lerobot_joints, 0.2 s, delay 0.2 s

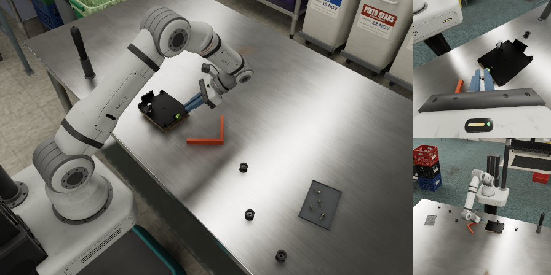R joints 5 51 87 25 90 19, 524 56 104, -64 47 -61, 58 82 3, 8. Torso joints 460. Base. Camera -43 -594 923, 47 46 -75, 70 -72 -1
{"j1.pos": 4.6, "j2.pos": 51.0, "j3.pos": 87.5, "j4.pos": 24.6, "j5.pos": 89.6, "j6.pos": 18.5, "grip.pos": 7, "t1.pos": 460.2, "forward.pos": 0.0, "left.pos": 0.0, "turn_left.pos": 0.0}

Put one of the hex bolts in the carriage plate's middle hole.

{"j1.pos": -4.5, "j2.pos": 56.3, "j3.pos": 83.3, "j4.pos": 32.1, "j5.pos": 98.3, "j6.pos": 22.7, "grip.pos": 0, "t1.pos": 460.2, "forward.pos": 0.3, "left.pos": 0.0, "turn_left.pos": 0.0}
